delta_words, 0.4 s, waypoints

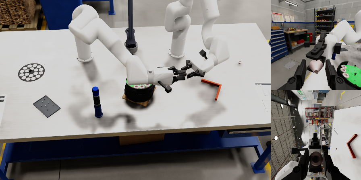R 256 1040 1012, 100 0 9, 0 100 1, 31. L 296 1038 1036, -84 0 -54, -54 1 84, 44. Camera 1337, 1 75 66, 100 -2 0

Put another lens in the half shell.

R left 64 down 15 away 8 tipnear 23 ccw 2 tipleft 8 close 16 L right 91 down 23 away 73 tipaway 16 ccw 1 tipright 14
